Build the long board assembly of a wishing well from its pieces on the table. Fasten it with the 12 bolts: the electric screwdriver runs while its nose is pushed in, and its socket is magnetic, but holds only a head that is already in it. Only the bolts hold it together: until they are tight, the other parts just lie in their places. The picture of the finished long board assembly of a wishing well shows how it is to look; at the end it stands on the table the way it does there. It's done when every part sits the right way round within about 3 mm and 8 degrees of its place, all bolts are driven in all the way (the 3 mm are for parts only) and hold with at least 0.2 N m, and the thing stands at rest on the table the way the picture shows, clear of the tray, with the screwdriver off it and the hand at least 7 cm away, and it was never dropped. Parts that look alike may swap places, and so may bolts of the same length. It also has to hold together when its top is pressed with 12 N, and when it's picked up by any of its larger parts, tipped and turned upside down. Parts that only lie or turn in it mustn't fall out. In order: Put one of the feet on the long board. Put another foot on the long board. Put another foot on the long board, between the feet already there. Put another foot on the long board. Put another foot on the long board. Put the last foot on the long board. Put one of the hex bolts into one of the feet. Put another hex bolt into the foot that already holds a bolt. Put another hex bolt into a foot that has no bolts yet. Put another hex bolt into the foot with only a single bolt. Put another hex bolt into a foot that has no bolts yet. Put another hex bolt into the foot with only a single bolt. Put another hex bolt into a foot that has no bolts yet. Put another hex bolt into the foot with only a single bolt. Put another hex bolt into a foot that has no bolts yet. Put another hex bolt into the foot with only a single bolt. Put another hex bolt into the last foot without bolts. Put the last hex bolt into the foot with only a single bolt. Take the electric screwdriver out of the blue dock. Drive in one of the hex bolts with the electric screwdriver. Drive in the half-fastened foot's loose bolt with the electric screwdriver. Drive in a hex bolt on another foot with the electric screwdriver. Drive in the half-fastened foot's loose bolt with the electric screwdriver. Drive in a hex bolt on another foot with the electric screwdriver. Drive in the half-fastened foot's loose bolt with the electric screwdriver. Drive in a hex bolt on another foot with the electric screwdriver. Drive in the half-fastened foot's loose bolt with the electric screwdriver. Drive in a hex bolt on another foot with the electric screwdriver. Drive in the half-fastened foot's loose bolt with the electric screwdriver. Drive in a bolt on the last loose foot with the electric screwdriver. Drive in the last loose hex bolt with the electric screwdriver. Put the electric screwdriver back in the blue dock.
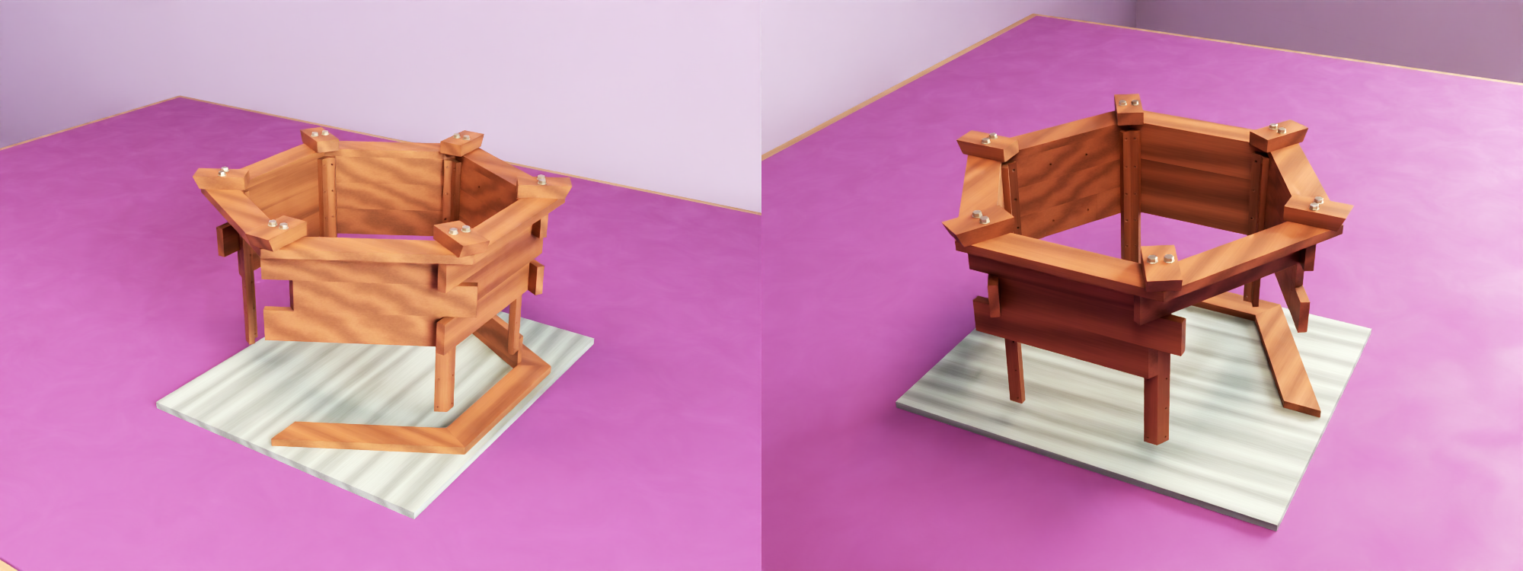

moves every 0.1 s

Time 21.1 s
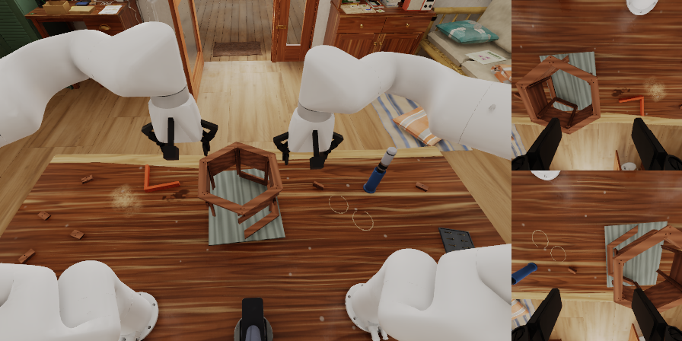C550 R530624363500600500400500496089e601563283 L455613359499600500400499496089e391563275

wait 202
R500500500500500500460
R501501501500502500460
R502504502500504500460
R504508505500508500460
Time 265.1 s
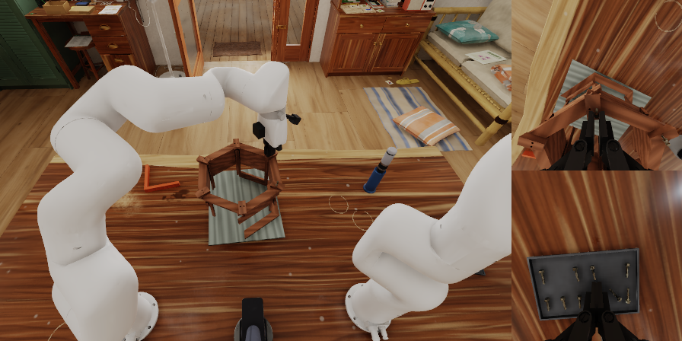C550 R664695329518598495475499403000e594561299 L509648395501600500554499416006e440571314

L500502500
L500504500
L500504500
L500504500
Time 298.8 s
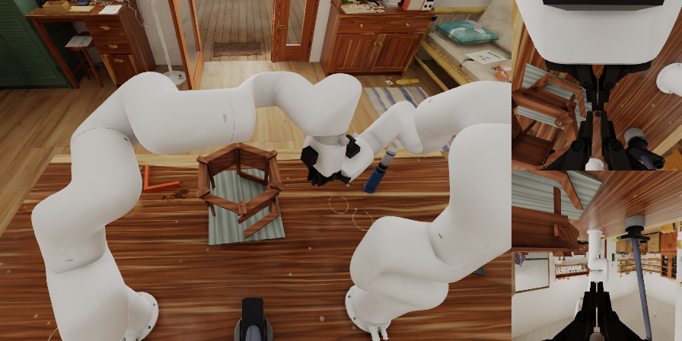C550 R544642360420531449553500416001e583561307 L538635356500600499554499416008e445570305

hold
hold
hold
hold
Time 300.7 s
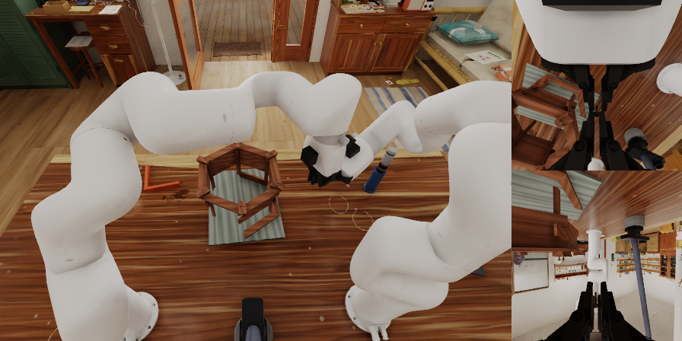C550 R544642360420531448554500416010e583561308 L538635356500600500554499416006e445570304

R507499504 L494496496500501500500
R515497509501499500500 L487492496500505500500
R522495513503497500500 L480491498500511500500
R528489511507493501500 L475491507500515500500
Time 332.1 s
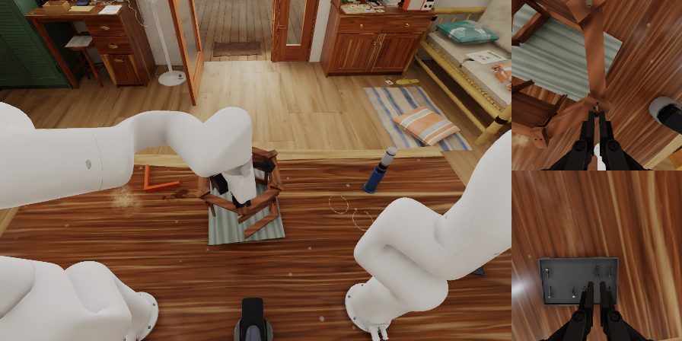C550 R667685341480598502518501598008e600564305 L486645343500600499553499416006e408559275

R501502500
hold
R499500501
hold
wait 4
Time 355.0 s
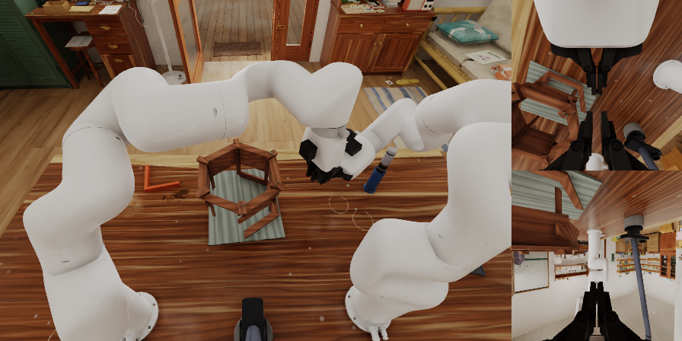C550 R546641361420531449554500416002e583561308 L536629355500600499553499415011e444569303

R506500503
R513498507501499500500
R520495511502497501500
R527488511506494501500
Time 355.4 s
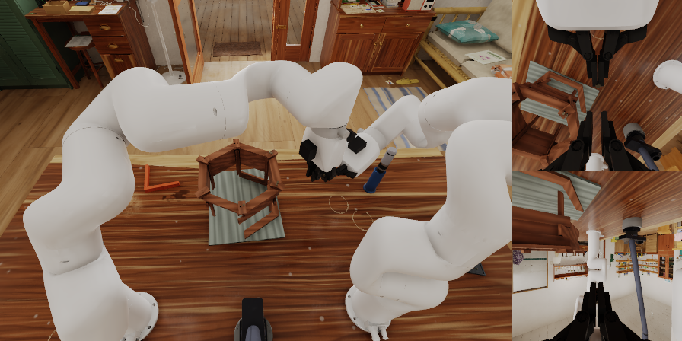C550 R550640363421532448555501417002e584562311 L536629355500600499553499415011e444569303

R531482507510489502500
R535479503514486503500
R536482499514484503500
R539486495513484503500
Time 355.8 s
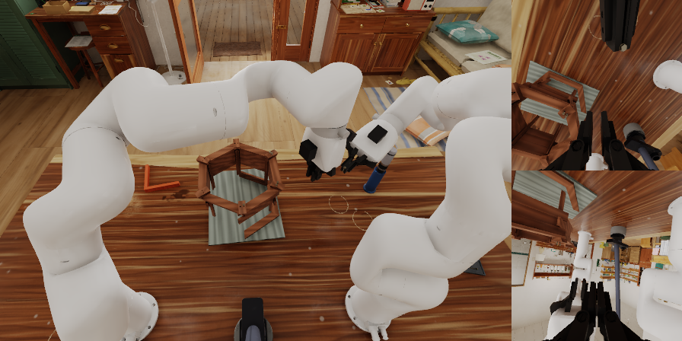C550 R564633365429538441568517429002e585563313 L536629355500600499553499415011e444569303

R539488493513484502500
R540491491513484502500
R540492491514484503500
R542495490514484503500
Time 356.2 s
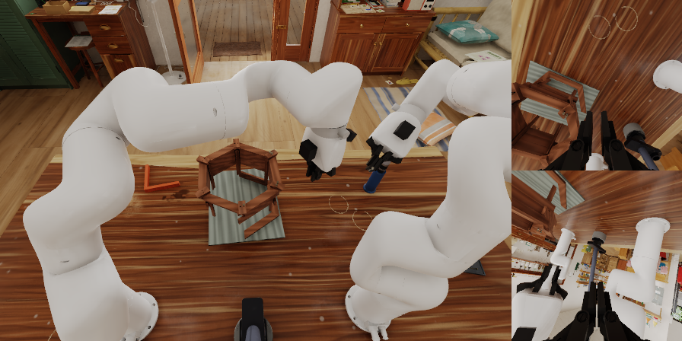C550 R580629362441548435580532450002e587563312 L536629355500600499553499415011e444569303

R543498490514485502500
R542500489514484502500
R540502488514484502500
R539505488514485502500
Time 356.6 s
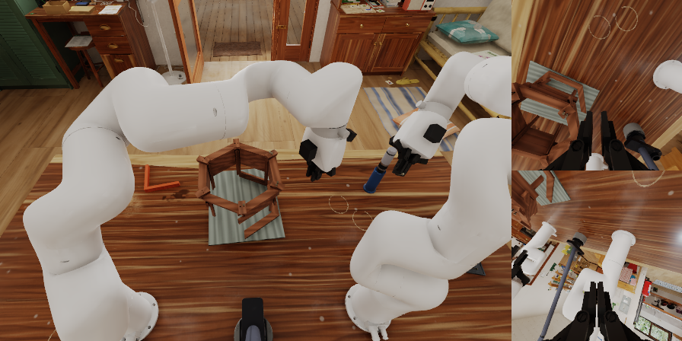C550 R597628358452558435587543475002e587562310 L536629355500600499553499415011e444569303

R540507488514485502500
R540509487514485502500
R538511487514484502500
R538512487514484502500
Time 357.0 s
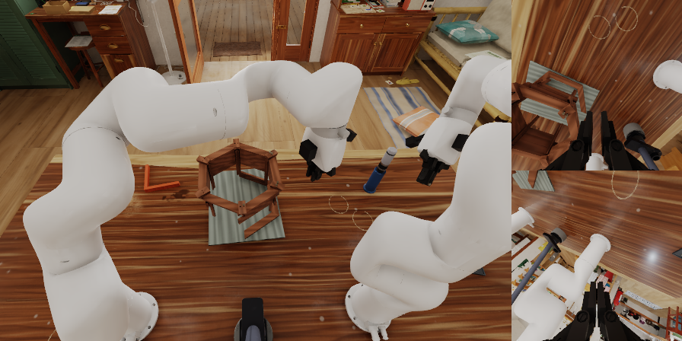C550 R613632352463570439587549502002e587561305 L536629355500600499553499415011e444569303

R537514488514485502500
R537515487514485502500
R536516487514485502500
R534518488514485502500
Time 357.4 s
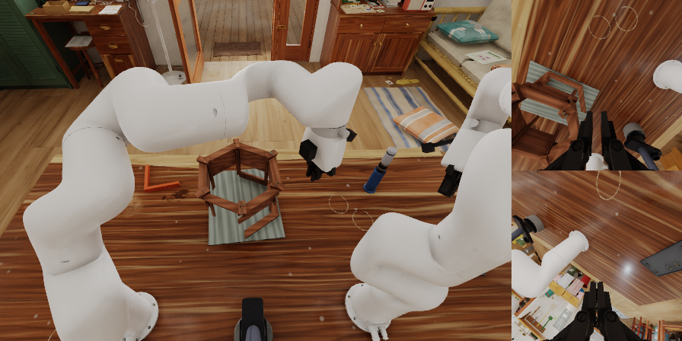C550 R628638347472579446582549530002e586560300 L536629355500600499553499415011e444569303

R534521488515485502500
R532523489515485502500
R530526489515485502500
R529529490515485502500
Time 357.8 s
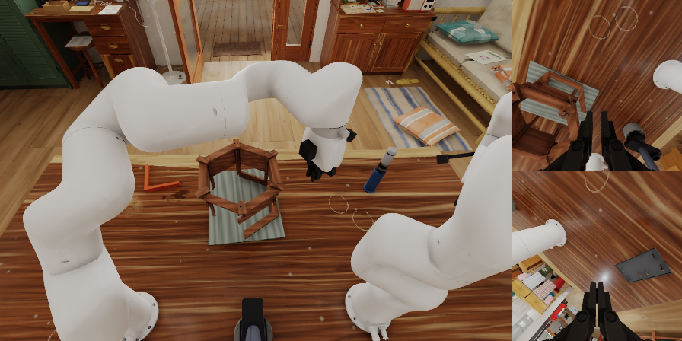C550 R642647343479588458571544555002e586559296 L536629355500600499553499415011e444569303

R526531491514485502500
R524533492514485502500
R521534492515485502500
R519537491515485502500
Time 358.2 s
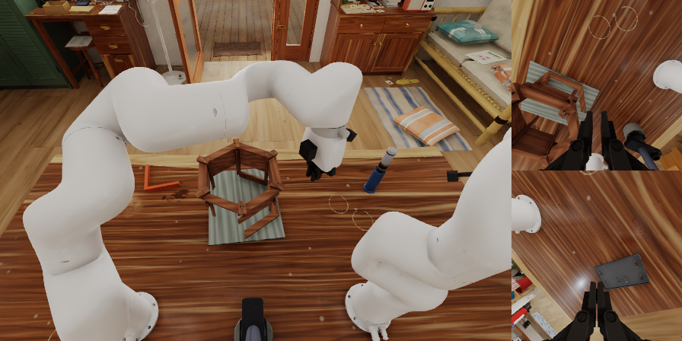C550 R652660339482594471555534576002e587560295 L536629355500600499553499415011e444569303

R515538494515486502500
R513541495515486502500
R511541496515486502500
R508542497515485502500
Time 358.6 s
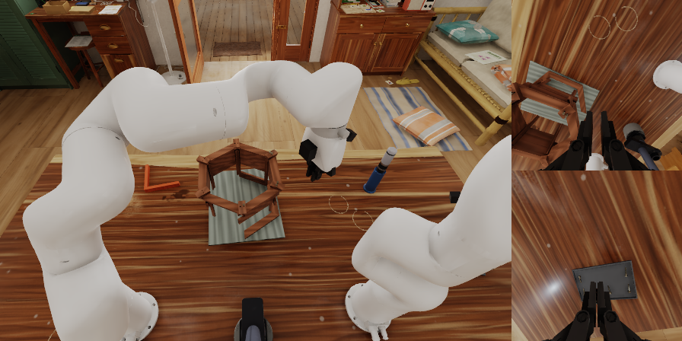C550 R658676337482598487536518591001e591560298 L536629355500600499553499415011e444569303

R505541498515485502500
R503539500513487502500
R502536500510491501500
R501526502506495500500
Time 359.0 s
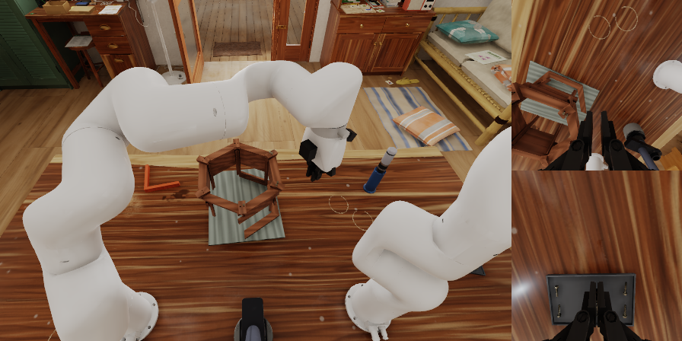C550 R660691336480598501519503598001e598563305 L536629355500600499553499415011e444568303

R500516500503498500500
R500507501
R500503499500500500514
R499501500500500500503
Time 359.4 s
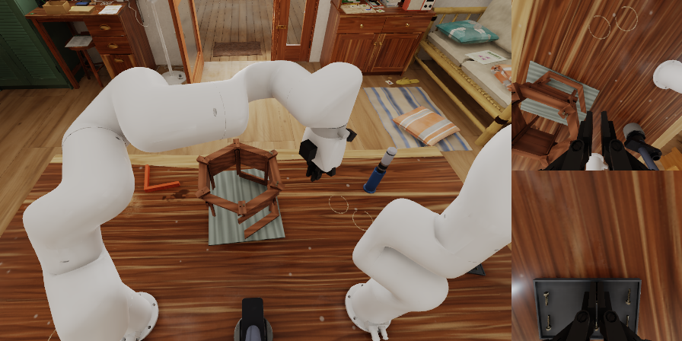C550 R660695336480598503517500599001e600564307 L536629355500600499553499415011e444569303

hold
R499500501
R500497502
R502491501
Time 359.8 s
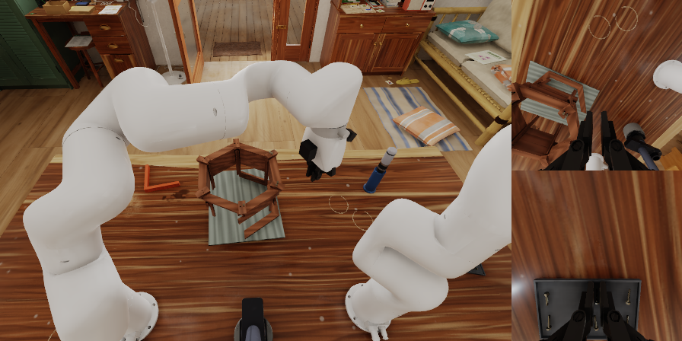C550 R660695336480598503517500599008e600564307 L536629355500600499553499415011e444569303

R507484500
R512482498
R515484498
R514488497
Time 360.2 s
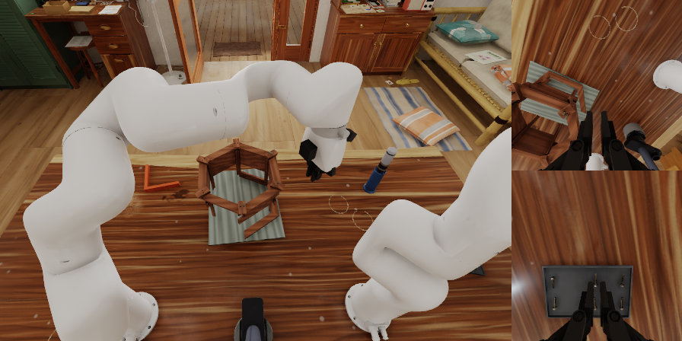C550 R664688336481598503517500599008e599563304 L536629355500600499553499415011e444569303

R510493498
R506496499
hold
hold
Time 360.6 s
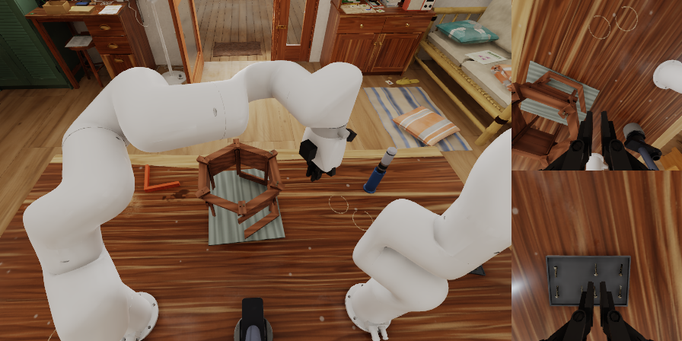C550 R667686336480598503517500599008e599563305 L536629355500600499553499415011e444569303

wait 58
R498501500
R496503501
R491506501500501500500
R487509502500502500500
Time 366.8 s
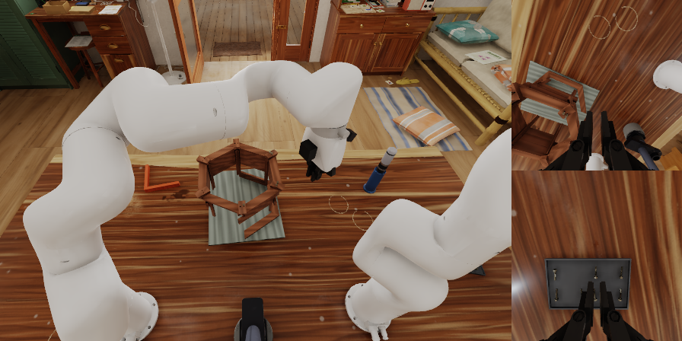C550 R665687336480598503517500598008e599563304 L536629355500600499553499415011e444569303

R484513502500502500500
R484517503500502500500
R488516502
R495512501
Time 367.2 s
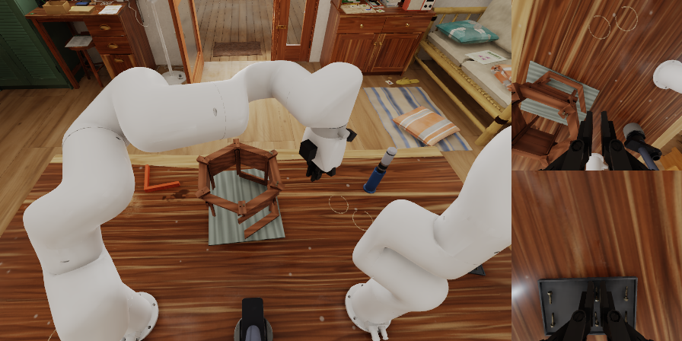C550 R659694337480598504520500598008e599564306 L536629355500600499553499415011e444569303

R501506500
R500505499
R501502500
hold
R500502500500500500495
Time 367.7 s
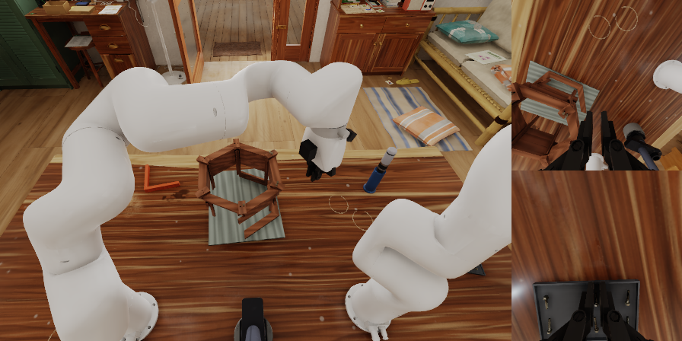C550 R659695337480598504520500598008e600564307 L536629355500600499553499415011e444569303

hold
hold
hold
R500499499
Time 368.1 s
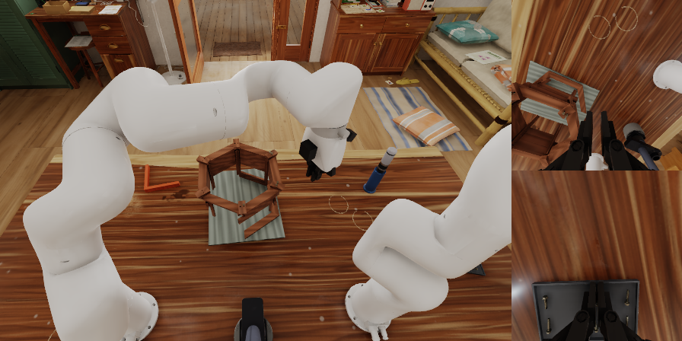C550 R659695337480598504520500598002e600564307 L536629355500600499553499415011e444569303

hold
R500502499
hold
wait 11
R500499500
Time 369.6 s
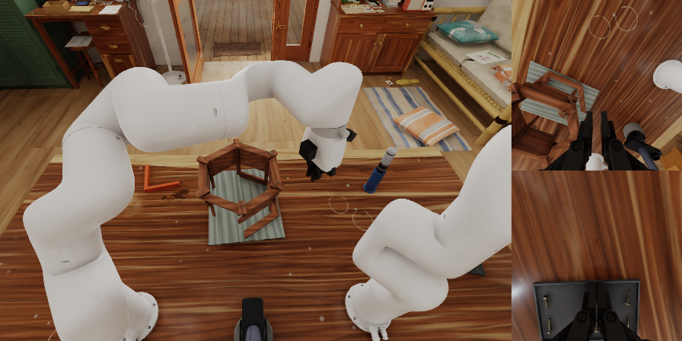C550 R659695337480598504520500598002e600564307 L536629355500600499553499415011e444569303

R499495500
R499486500498502500500
R500476500496504499500
R499467501493507499500
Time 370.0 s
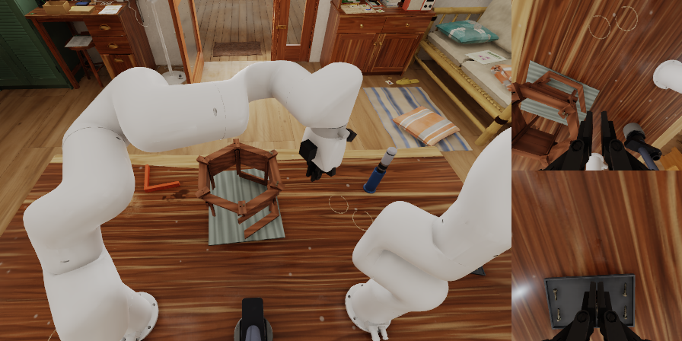C550 R659688336481598501524503597002e597562303 L536629355500600499553499415011e444569303

R497462501490511499500
R495460502487513498500
R493460502486514498500
R490461503486514498500
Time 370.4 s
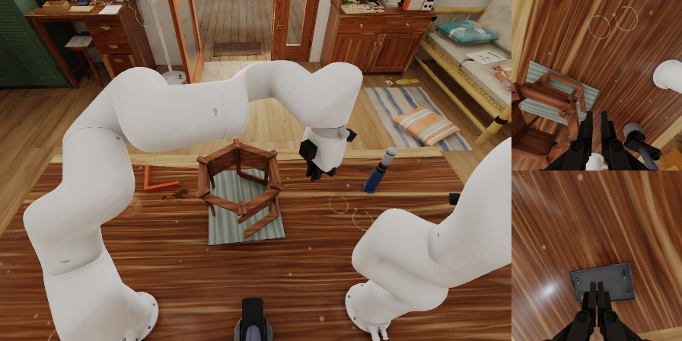C550 R656673337484598488541518589002e590560296 L536629355500600499553499415011e444569303

R488461503485514498500
R486462505485514498500
R484465506485514499500
R481465507486515499500
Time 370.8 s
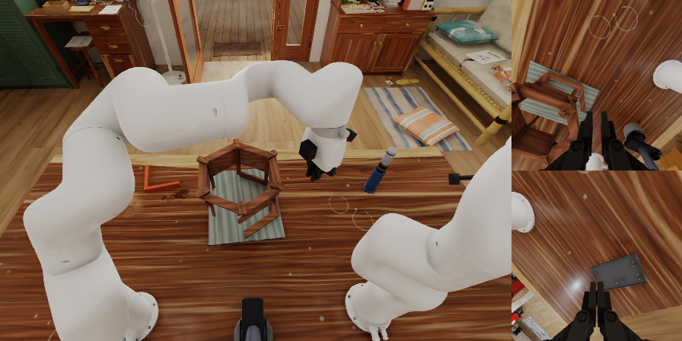C550 R651657339483595473559532574002e586559292 L536629355500600499553499415011e444569303

R476467508486514499500
R473469509486514498500
R472471510486514498500
R469474511485514499500
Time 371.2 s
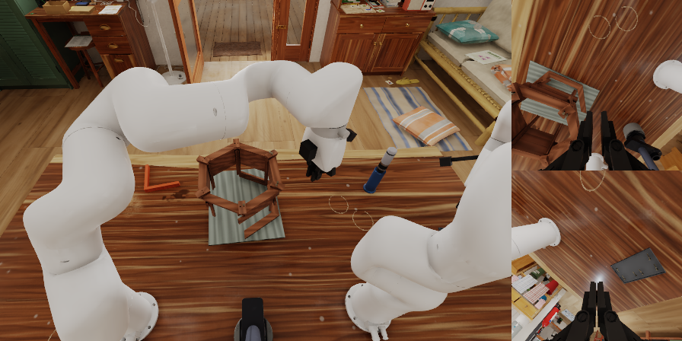C550 R640645342480589459574541554002e584559293 L536629355500600499553499415011e444569303

R466476512485515499500
R465478513485515499500
R465480512486515499500
R464483513486514499500
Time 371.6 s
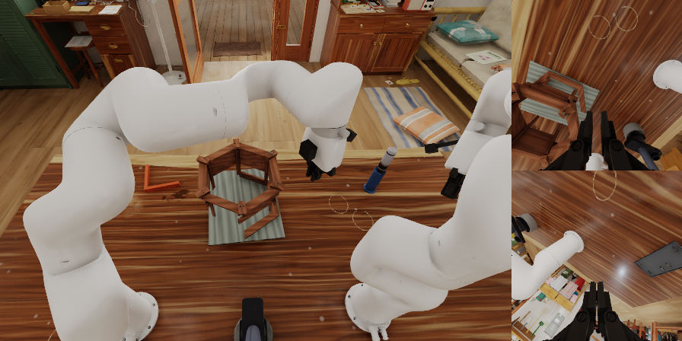C550 R626636347473581448584547528002e585560297 L536629355500600499553499415011e444569303

R463485513486514499500
R463486513486514499500
R463488512486514498500
R461490512486515498500
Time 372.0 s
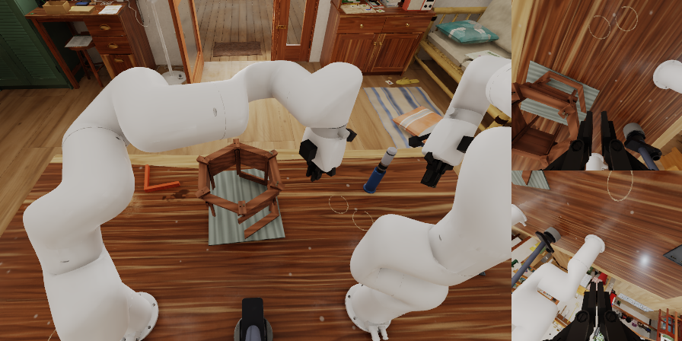C550 R612631352464571439589546502002e586560302 L536629355500600499553499415011e444569303

R461492512486514499500
R462493512486515499500
R461495512486515499500
R459497511486515498500
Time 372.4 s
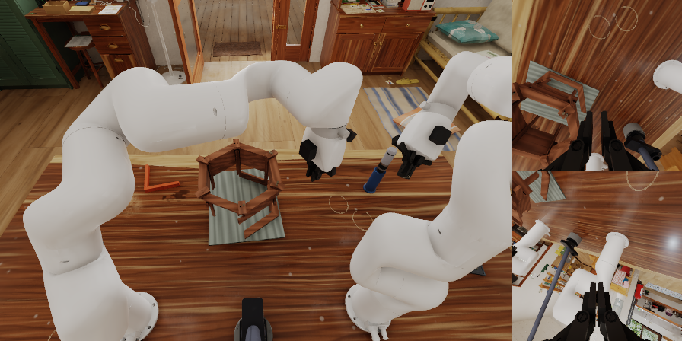C550 R596628357453560435588542475002e586562308 L536629355500600499553499415011e444569303

R459498511487514498500
R459500510487515498500
R460502510487515499500
R461503509487515499500
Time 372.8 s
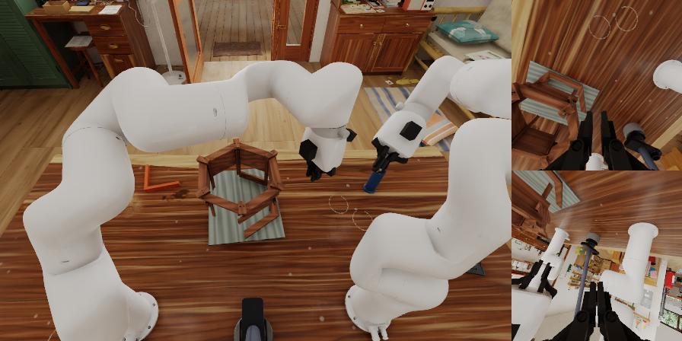C550 R579628361442549435582531452002e586562311 L536629355500600499553499415011e444569303

R462506509487515498500
R462509508486515498500
R461511506486515498500
R461513505487515498500
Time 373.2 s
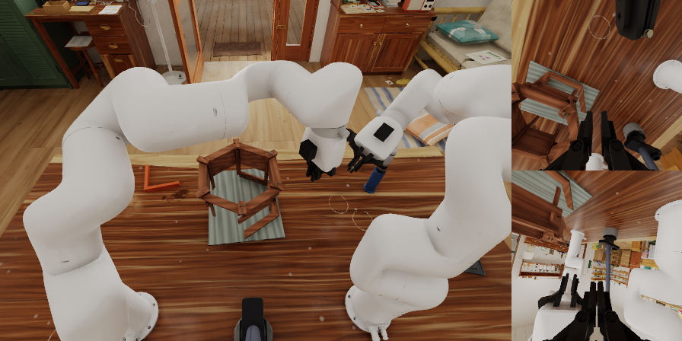C550 R563632364431539439571517431002e585563312 L536629355500600499553499415011e444569303

R463516503487516498500
R468520500488515498500
R470523495488514498500
R475518492492511498500
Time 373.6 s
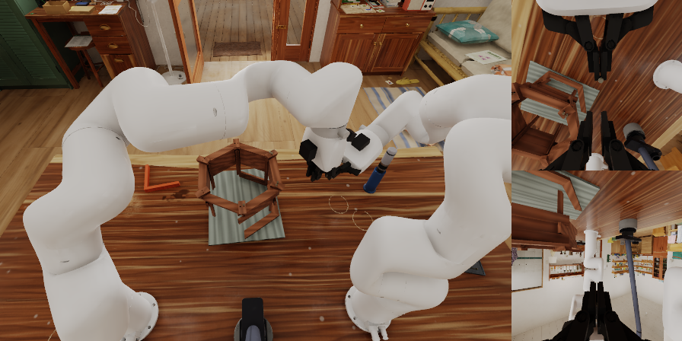C550 R551640363421531447557501418002e584562312 L536629355500600499553499415011e444569303

R480509490496506499500
R485502492
R490501493
R496500497
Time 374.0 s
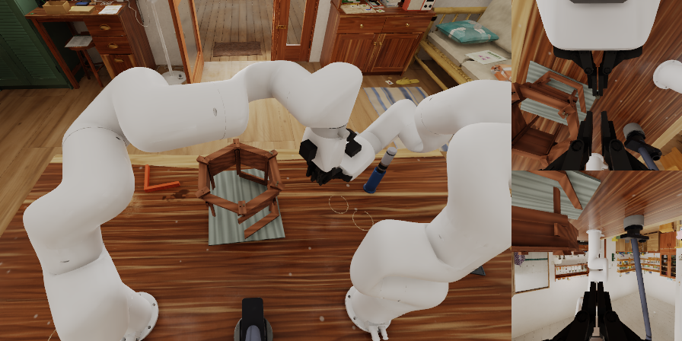C550 R545641360420531449554499416002e582561308 L536629355500600499553499415011e444569303

R498500498
hold
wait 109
L501501500
L502503501
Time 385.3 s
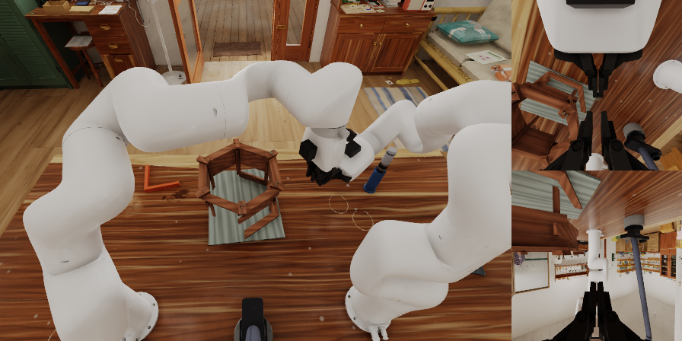C550 R545641360420531449554499416002e582561307 L537629355500600499553499415011e444569303

L505507502
L507511503
L506511502
L502510501
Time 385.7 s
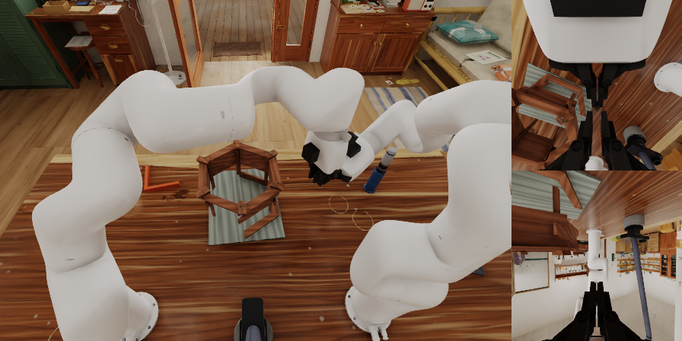C550 R545641360420531449554499416002e582561307 L539632356500600499553499416011e446570305

L501506500
L500505500
hold
hold
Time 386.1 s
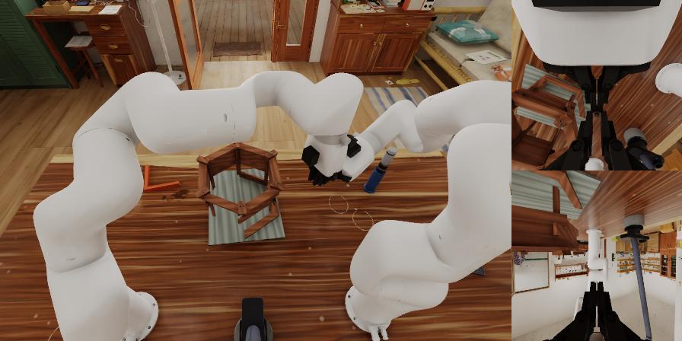C550 R545641360420531449554499416002e582561307 L539634356500600499553499415011e446570305

hold
L500500500500500500489
hold
hold
hold
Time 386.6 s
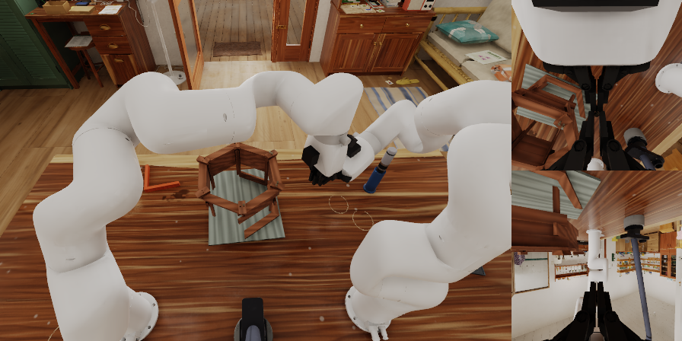C550 R545641360420531449554499416002e582561307 L539634356500600499553499415007e446570305

hold
hold
hold
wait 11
R500500500500500500514
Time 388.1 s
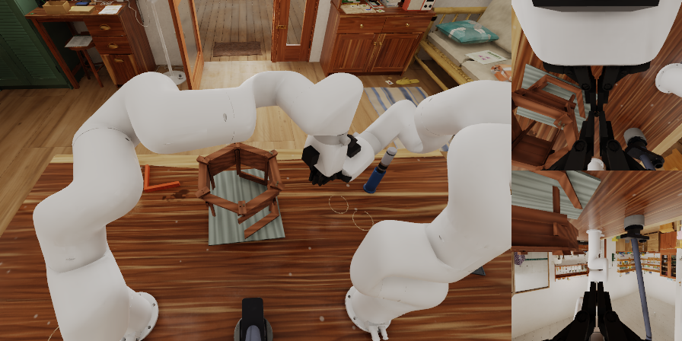C550 R545641360420531449554499416002e582561307 L539634356500600499553499415006e446570305

R500500500500500500503
R501500501 L498499499
R505500503 L496497497
R511498507501499500500 L488494493
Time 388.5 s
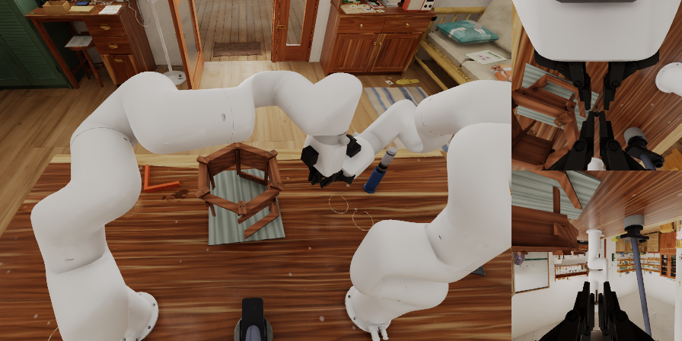C550 R546641360420531449554499416013e582561308 L538634356500600499553499415006e445569304

R518496511502498500500 L477490489500501500500
R523491511505494501500 L464488486500502500500
R527485508509490502500 L455490485500503500500
R529482505513487503500 L448496486500504501500
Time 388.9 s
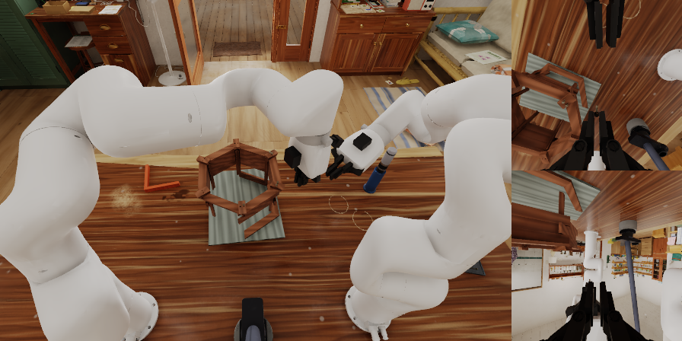C550 R554638364423533445560506420008e584562312 L525630350501600500551499414006e433563296

R534483504514486503500 L444499487500504501500
R537487501513485503500 L445502489500504500500
R537490498513485502500 L445507491499503500500
R538493496513485502500 L445513492499503500500
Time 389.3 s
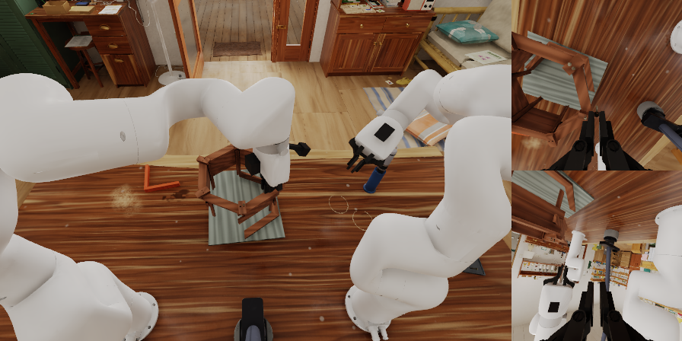C550 R569632365434542438574523437008e586563313 L503631346501600500546500411006e417559282

R538496496513485502500 L448517493500504501500e467501475
R538499495513484503500 L458524494500504501500
R539501493513485503500 L471529497
R539503492513485502500 L484527499500501500500
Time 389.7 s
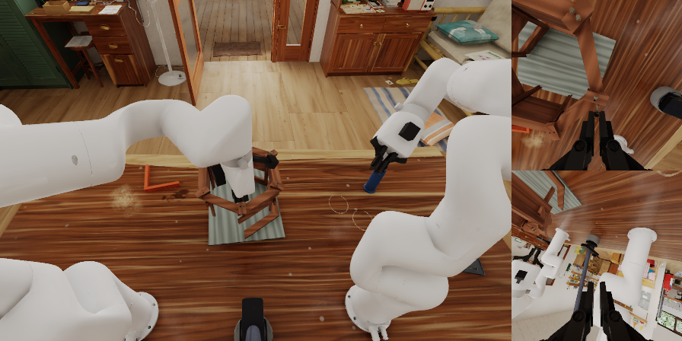C550 R584631363445552435583537458008e587563314 L485640343500600499542499409006e406560274

R537504493514485502500 L494519500500501500500
R536505493514484502500 L499507500
R538506492513485502500 L500503499
R537507492513485502500
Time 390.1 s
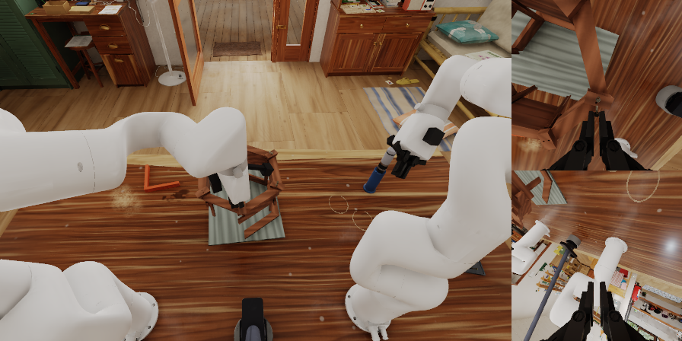C550 R599633360456562435588545484008e588563311 L484645343501600499542499409006e406560274

R538509492513486502500
R536511493514485502500
R536512493514485502500
R535513493514485502500
